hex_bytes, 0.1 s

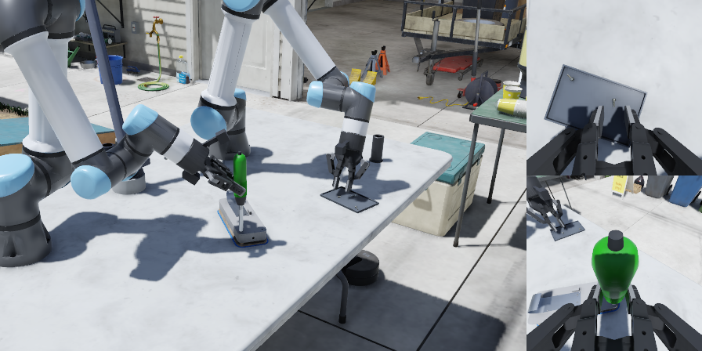R -54 592 1310, 79 60 9, 12 -1 -99, 31. L 254 714 1610, -18 94 -30, -86 -1 51, 30. Camera 758, 1 40 92, 100 -2 0

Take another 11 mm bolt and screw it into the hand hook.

80680480A800800800BEF800800800800800800A60
